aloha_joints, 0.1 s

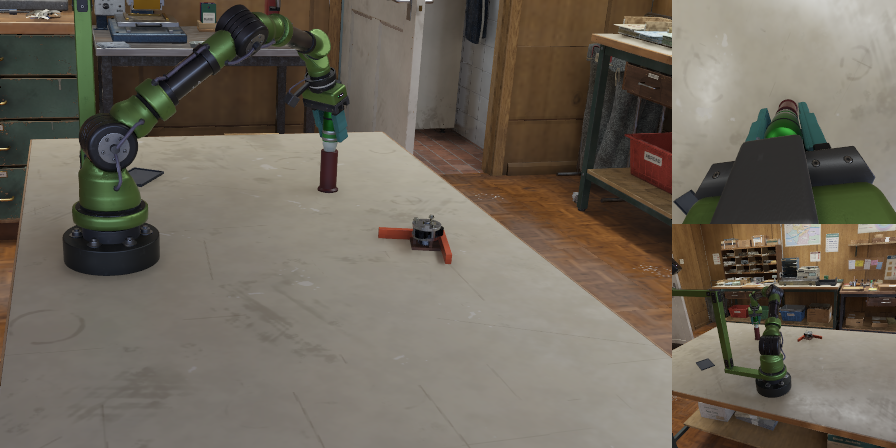R joints -11 50 45 68 -60 63 6, 507 345 134, 30 21 -93, 56 -83 -1, 41. Camera -49 -1558 633, 27 90 -34, 96 -27 5
[-0.184, 0.879, 0.777, 1.185, -1.041, 1.097, 0.097, 0.44]

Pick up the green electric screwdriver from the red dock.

[-0.184, 0.875, 0.778, 1.180, -1.038, 1.106, 0.089, 0.01]
